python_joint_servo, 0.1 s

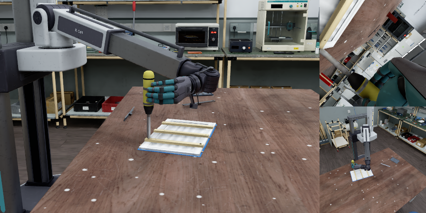R joints 28 75 300 -82 -106 15, 527 -493 914, -99 -13 -3, 13 -99 -6, 28, tips 15 27 121, 21 71 123, 4 69 123, -12 69 120, -27 65 108. Torso joints 645. Base. Camera 651 -1545 1165, -9 96 -26, 100 9 0
arm.servo_j([0.497, 1.306, 0.300, -1.433, -1.847, 0.260])
arm.gripper.move(0.028)
arm.move_thumb(0.015, 0.027, 0.121)
arm.move_index(0.021, 0.071, 0.123)
arm.move_middle(0.004, 0.069, 0.123)
arm.move_ring(-0.012, 0.069, 0.120)
arm.move_little(-0.027, 0.065, 0.108)
torso.move(0.645)
base.move(0.000, 0.000, 0.000)

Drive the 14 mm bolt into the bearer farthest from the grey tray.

arm.servo_j([0.496, 1.306, 0.300, -1.430, -1.847, 0.260])
arm.gripper.move(0.013)
arm.move_thumb(0.019, 0.064, 0.102)
arm.move_index(0.020, 0.055, 0.119)
arm.move_middle(0.005, 0.050, 0.115)
arm.move_ring(-0.012, 0.065, 0.119)
